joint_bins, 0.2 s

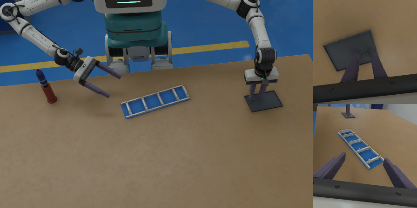R joints 64 73 -99 125 -43 10 -79, 391 -93 853, 33 84 -42, 93 -36 0, 109. L joints 43 70 -43 76 -106 88 2, 437 554 787, -1 3 -100, 3 -100 -3, 29. Torso joints 314. Base. Camera 1350 150 1920, -62 -3 -78, 1 100 -5

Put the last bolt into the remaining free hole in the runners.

128 128 128 128 128 128 128 218 131 127 123 131 124 129 82 39 128 128 128 128
